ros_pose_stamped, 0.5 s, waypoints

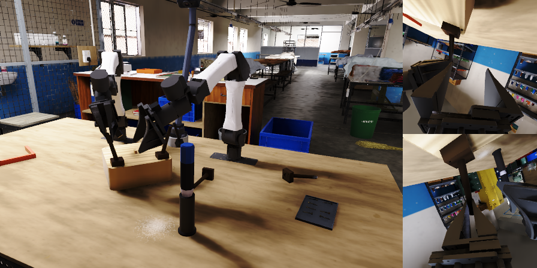R 478 10 932, 67 61 -41, -60 78 18, 11. L 460 109 924, 61 -65 -45, 67 73 -15, 72. Camera 1135 604 1220, -88 -37 -30, -39 92 2
right_pose: {position: {x: 0.4779, y: 0.0104, z: 0.9318}, orientation: {x: -0.223, y: 0.811, z: 0.246, w: 0.483}}
right_gripper: {position: 0.0106}
left_pose: {position: {x: 0.4604, y: 0.1094, z: 0.9244}, orientation: {x: 0.271, y: 0.807, z: -0.249, w: 0.461}}
left_gripper: {position: 0.0725}

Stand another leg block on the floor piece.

right_pose: {position: {x: 0.4782, y: 0.0104, z: 0.9318}, orientation: {x: -0.223, y: 0.810, z: 0.246, w: 0.484}}
right_gripper: {position: 0.0266}
left_pose: {position: {x: 0.4602, y: 0.1093, z: 0.9239}, orientation: {x: 0.271, y: 0.808, z: -0.249, w: 0.461}}
